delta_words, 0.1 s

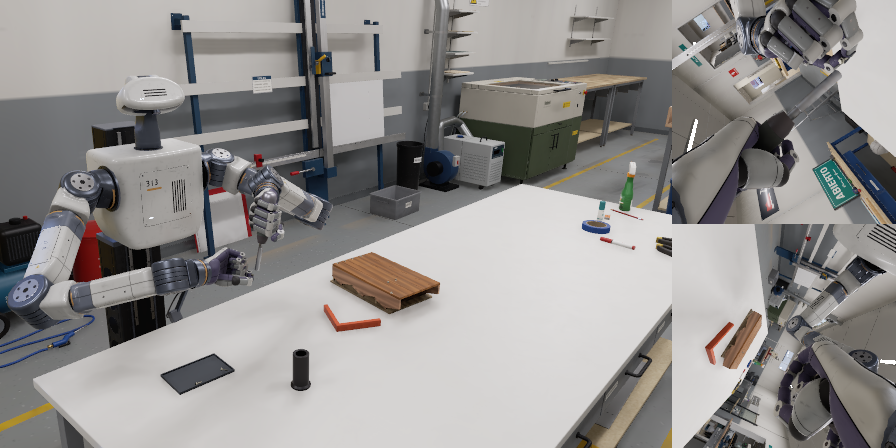R -176 583 1268, 95 24 19, -19 0 98, 0, tips 18 40 105, 19 53 107, 7 44 66, -10 42 59, -22 41 53. L -103 452 1236, 72 19 -67, 69 -6 72, 0, tips 35 -64 103, 20 -39 66, 5 -37 66, -9 -31 64, -21 -30 63. Base. Camera 815, 1 33 94, 100 -3 0

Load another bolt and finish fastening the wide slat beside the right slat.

R right 5 up 2 away 5 tipaway 0t501502499i500498499m500500500r500500500l500500500 L left 1 tipaway 0t500499500i500494493m500492494r499490492l499489485 B500500500
